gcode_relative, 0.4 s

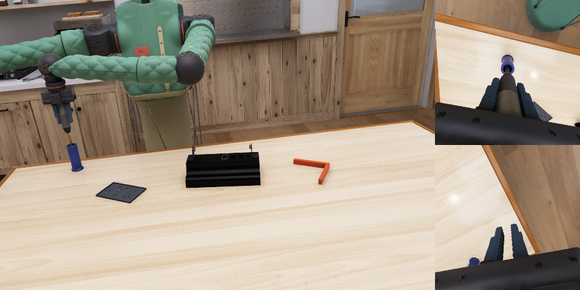R 680 -606 175, -1 1 -100, -24 -97 -1, 14. L 515 -349 212, 0 0 -100, 1 100 0, 31. Base. Camera 1909 112 635, -92 8 -39, 12 99 -8

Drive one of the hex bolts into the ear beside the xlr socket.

T1 G91 G1 X15.6 Y71.4 Z-18.4 A2.5 B-0.2 C19.3 S9.6
T2 G91 G1 X0.7 Y0.9 Z48.2 A0.0 B0.0 C0.0 S20.9
